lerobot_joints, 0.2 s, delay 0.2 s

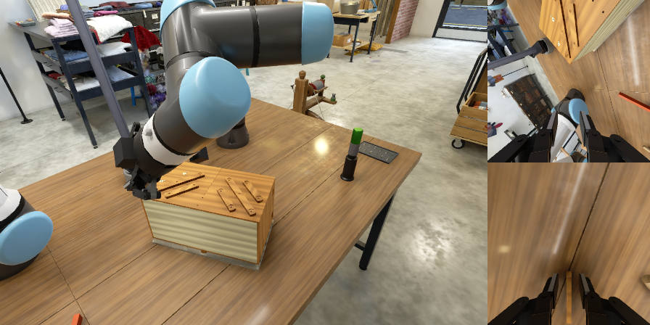R joints -70 6 136 142 90 1, 320 -738 34, 1 0 -100, 95 33 1, 31. L joints 35 44 35 41 57 -85, 428 -165 327, -74 -16 -66, 66 -38 -65, 32. Camera 854 -306 619, -58 58 -57, 72 70 -3
{"right_j1.pos": -69.7, "right_j2.pos": 6.5, "right_j3.pos": 136.1, "right_j4.pos": 142.5, "right_j5.pos": 89.8, "right_j6.pos": 1.3, "right_grip.pos": 36, "left_j1.pos": 35.2, "left_j2.pos": 43.8, "left_j3.pos": 35.0, "left_j4.pos": 41.4, "left_j5.pos": 56.6, "left_j6.pos": -85.2, "left_grip.pos": 38}

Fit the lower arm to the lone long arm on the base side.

{"right_j1.pos": -69.6, "right_j2.pos": 7.1, "right_j3.pos": 136.2, "right_j4.pos": 143.2, "right_j5.pos": 89.8, "right_j6.pos": 1.4, "right_grip.pos": 0, "left_j1.pos": 35.2, "left_j2.pos": 43.9, "left_j3.pos": 34.9, "left_j4.pos": 41.3, "left_j5.pos": 56.6, "left_j6.pos": -85.2, "left_grip.pos": 39}
